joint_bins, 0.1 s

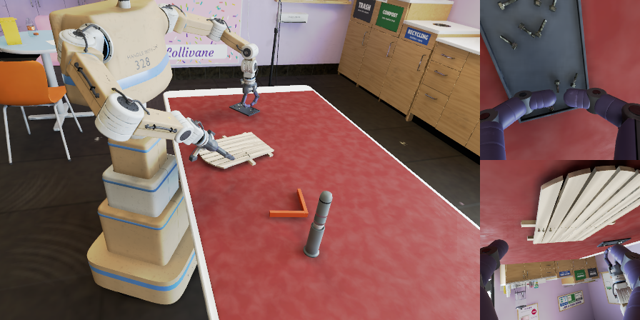R joints 71 40 -107 105 -15 -8 -9, 392 -57 107, 24 72 -65, -87 45 18, 110, tips 0 -64 146, 0 63 147. L joints 65 62 -88 71 -62 -13 -28, 379 543 27, 8 13 -99, 58 80 15, 7, tips 0 12 130, 0 -12 131. Torso joints 531. Base. Camera 693 -1058 758, -18 81 -56, 97 25 6

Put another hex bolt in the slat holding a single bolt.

128 128 128 128 128 128 128 222 128 128 128 128 128 128 126 126 127 124 131 129 126 13 128 128 128 128 128 128 128 128 128 128
